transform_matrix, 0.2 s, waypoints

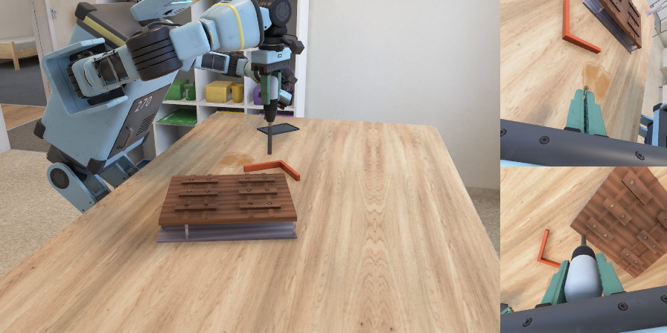R 554 -194 1035, 0 -1 -100, -34 -94 1, 36. L 466 185 876, -7 -79 -61, -81 -31 50, 2. Base. Camera 779 -1251 1286, -24 89 -38, 97 25 -1
right matrix: 0.940 -0.341 -0.004 0.554 -0.341 -0.940 -0.006 -0.194 -0.002 0.007 -1.000 1.035; gripper: 0.036
left matrix: 0.585 -0.808 -0.067 0.466 -0.525 -0.314 -0.791 0.185 0.618 0.498 -0.608 0.876; gripper: 0.002
base: 0.000 0.000 0.000

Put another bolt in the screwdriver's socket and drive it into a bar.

right matrix: 0.940 -0.341 -0.003 0.544 -0.341 -0.940 -0.004 -0.146 -0.001 0.004 -1.000 1.049; gripper: 0.001
left matrix: 0.395 -0.915 -0.075 0.476 -0.424 -0.110 -0.899 0.135 0.815 0.387 -0.432 0.887; gripper: 0.005
